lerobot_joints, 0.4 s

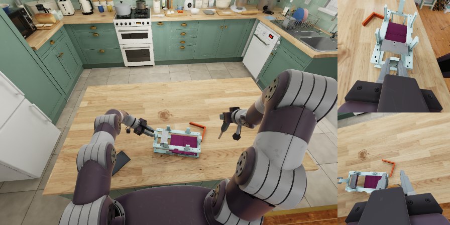R joints 31 13 27 115 -60 -22 33, 470 -350 350, 64 -1 -77, -1 -100 0, 35. L joints 3 85 8 47 -128 -68 41, 539 54 133, -16 -74 -65, -98 21 0, 22. Torso joints 837. Base. Camera 21 -8 949, 64 -6 -76, -9 -100 0
{"right_j1.pos": 31.0, "right_j2.pos": 12.7, "right_j3.pos": 27.4, "right_j4.pos": 115.4, "right_j5.pos": -59.6, "right_j6.pos": -22.1, "right_j7.pos": 33.4, "right_grip.pos": 38, "left_j1.pos": 3.5, "left_j2.pos": 85.4, "left_j3.pos": 8.4, "left_j4.pos": 47.0, "left_j5.pos": -127.9, "left_j6.pos": -68.0, "left_j7.pos": 41.1, "left_grip.pos": 24, "t1.pos": 837.4, "forward.pos": 0.0, "left.pos": 0.0, "turn_left.pos": 0.0}

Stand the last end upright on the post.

{"right_j1.pos": 31.0, "right_j2.pos": 12.7, "right_j3.pos": 27.1, "right_j4.pos": 115.6, "right_j5.pos": -59.9, "right_j6.pos": -21.9, "right_j7.pos": 33.7, "right_grip.pos": 33, "left_j1.pos": 3.4, "left_j2.pos": 85.7, "left_j3.pos": 8.4, "left_j4.pos": 46.8, "left_j5.pos": -127.8, "left_j6.pos": -67.9, "left_j7.pos": 41.0, "left_grip.pos": 21, "t1.pos": 837.5, "forward.pos": 0.0, "left.pos": 0.1, "turn_left.pos": 0.0}
